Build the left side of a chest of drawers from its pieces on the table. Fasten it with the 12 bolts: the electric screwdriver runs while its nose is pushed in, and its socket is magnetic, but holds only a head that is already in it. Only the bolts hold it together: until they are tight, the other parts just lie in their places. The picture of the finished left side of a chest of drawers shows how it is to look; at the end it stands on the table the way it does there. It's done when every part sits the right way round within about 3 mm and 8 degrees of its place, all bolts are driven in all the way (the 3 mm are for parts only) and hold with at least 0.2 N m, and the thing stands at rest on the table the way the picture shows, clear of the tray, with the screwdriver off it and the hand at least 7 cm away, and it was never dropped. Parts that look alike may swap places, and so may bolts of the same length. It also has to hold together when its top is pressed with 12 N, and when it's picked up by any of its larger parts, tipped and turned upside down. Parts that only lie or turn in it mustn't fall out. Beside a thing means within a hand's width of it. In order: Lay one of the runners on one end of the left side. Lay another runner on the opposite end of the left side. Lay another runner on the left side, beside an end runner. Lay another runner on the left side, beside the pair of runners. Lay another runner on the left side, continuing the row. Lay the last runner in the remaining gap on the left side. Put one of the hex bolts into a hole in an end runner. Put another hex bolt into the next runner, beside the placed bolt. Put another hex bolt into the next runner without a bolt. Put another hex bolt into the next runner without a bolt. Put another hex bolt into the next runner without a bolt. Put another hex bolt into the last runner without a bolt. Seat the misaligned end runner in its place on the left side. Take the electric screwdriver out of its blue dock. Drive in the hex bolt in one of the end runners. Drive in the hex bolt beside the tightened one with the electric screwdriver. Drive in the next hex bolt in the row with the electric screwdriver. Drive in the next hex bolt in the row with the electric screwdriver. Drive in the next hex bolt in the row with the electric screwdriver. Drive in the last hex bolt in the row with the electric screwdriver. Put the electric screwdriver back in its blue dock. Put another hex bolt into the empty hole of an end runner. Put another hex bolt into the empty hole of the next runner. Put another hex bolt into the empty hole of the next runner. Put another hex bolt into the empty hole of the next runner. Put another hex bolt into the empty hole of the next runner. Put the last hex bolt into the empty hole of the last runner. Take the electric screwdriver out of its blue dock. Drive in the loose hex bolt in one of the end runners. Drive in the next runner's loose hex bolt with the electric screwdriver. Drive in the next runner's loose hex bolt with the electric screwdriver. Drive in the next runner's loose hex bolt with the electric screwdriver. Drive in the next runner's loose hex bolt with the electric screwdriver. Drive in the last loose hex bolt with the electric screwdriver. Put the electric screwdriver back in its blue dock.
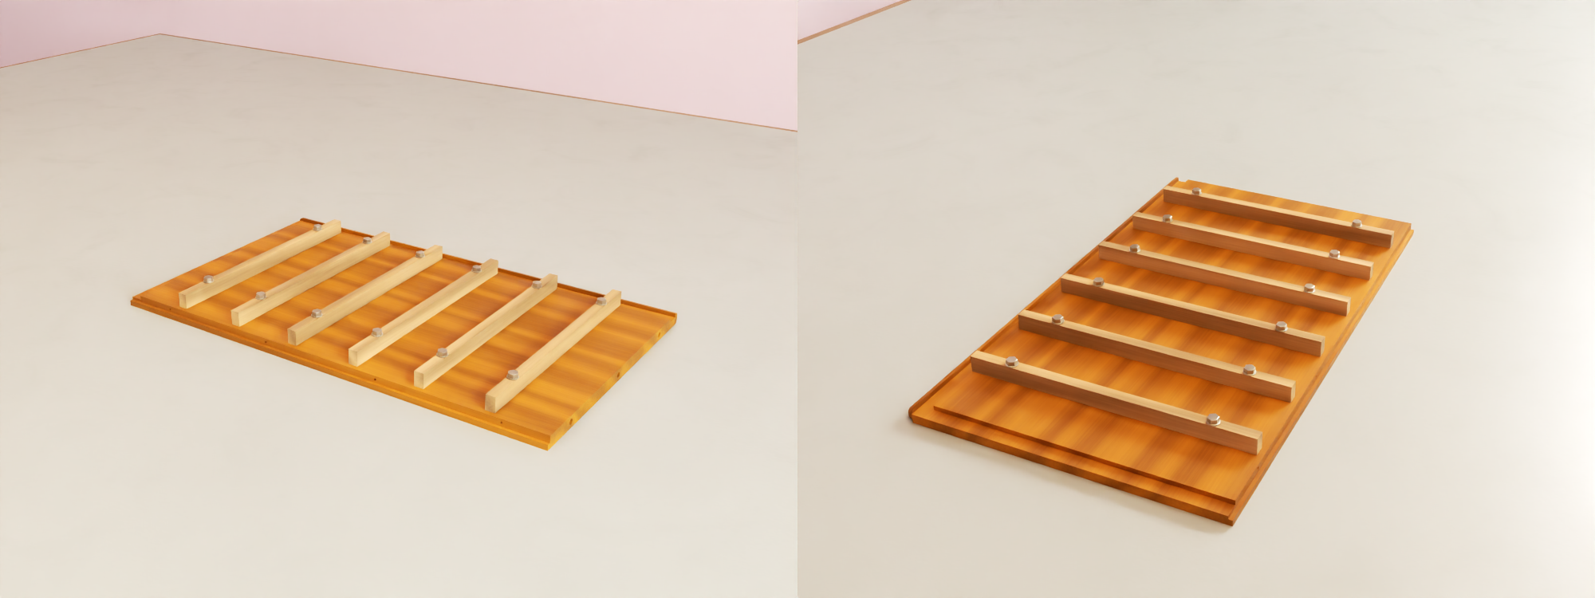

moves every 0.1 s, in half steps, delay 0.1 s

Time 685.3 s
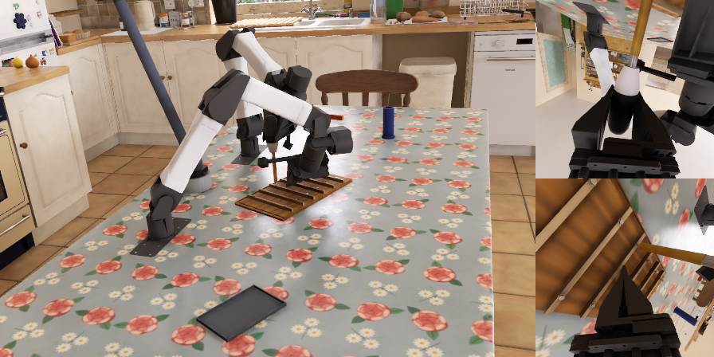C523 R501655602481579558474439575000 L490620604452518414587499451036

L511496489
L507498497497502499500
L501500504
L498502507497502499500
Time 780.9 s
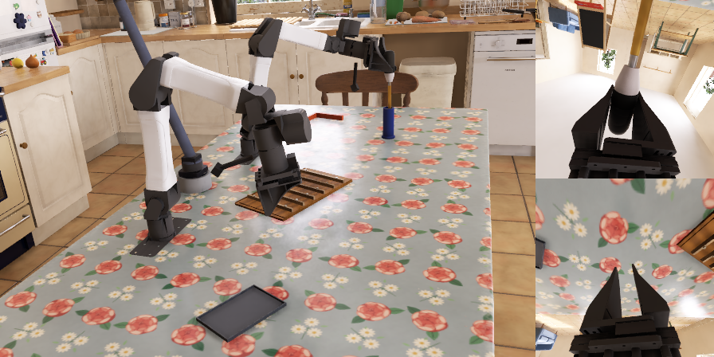C523 R488639528518598500500500600024 L598600708584516448553501585036

L509488505507502484500
L509502507
L509514505507504484500
L508526503
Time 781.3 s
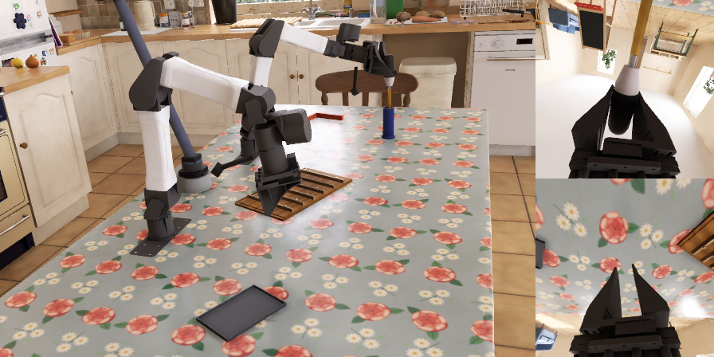C523 R488639528518598500500500600024 L599606708584517448553500585036

L508532503
L508530503
L508526503
L507516506
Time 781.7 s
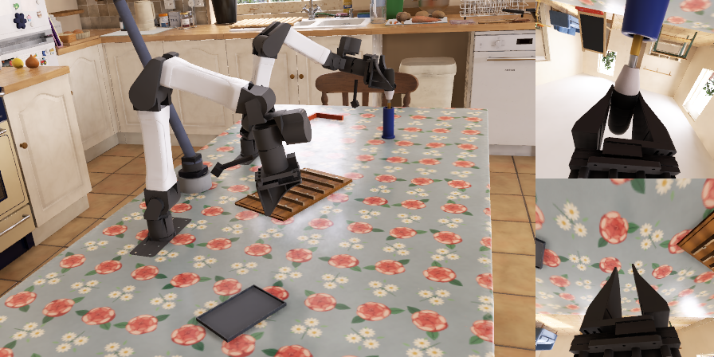C523 R488639528518598500500500600024 L598618708583517448553501585036

L507506506
L508496503
L510488503
L510482505
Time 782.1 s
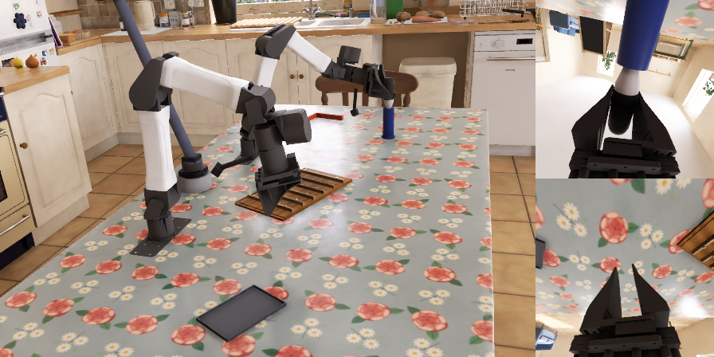C523 R488639528518598500500500600024 L598624708584517448553501585036

L510476505
L510472503
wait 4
L510474503
L503494501503502492500
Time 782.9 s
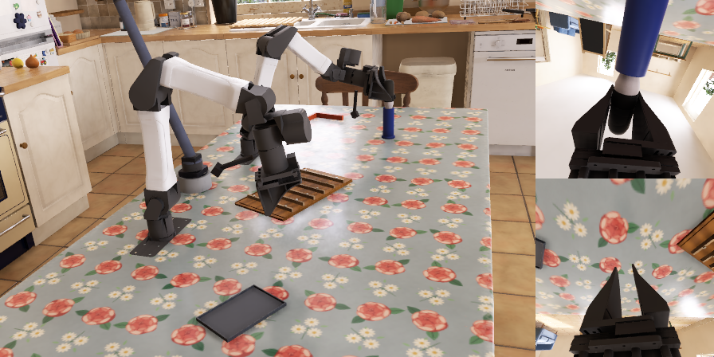C523 R488639528518598500500500600024 L598625708584517448553501585036

L498510501500500500500
L499512498499500503500
L499514498
L499514496
L500516496499500503524
hold
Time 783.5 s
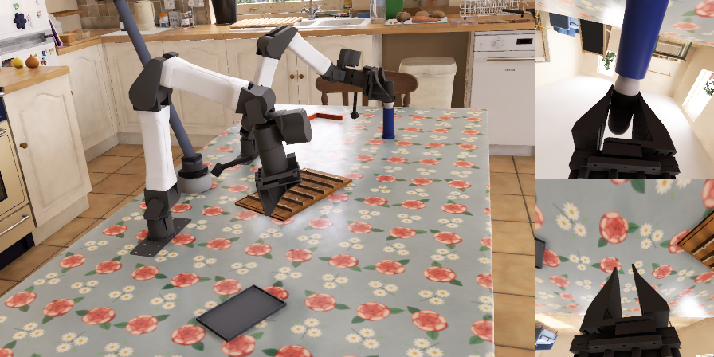C523 R488639528518598500500500600024 L598626708584517448553501585036

hold
hold
L497512497
L491502504500500500500
L481492512501500497500
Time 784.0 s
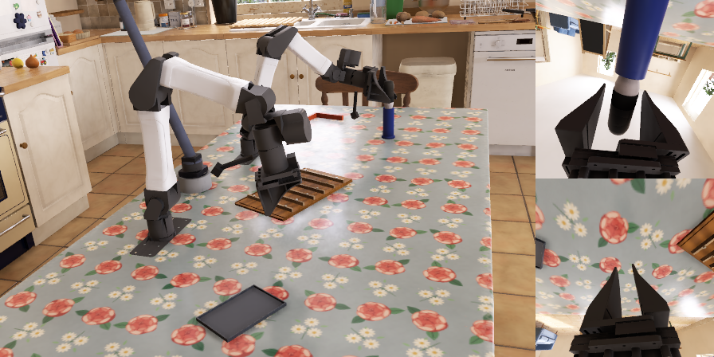C523 R488639528518598500500500600024 L598626708584517448553501585060

L472490515
L465486525
L456486530
L448486531
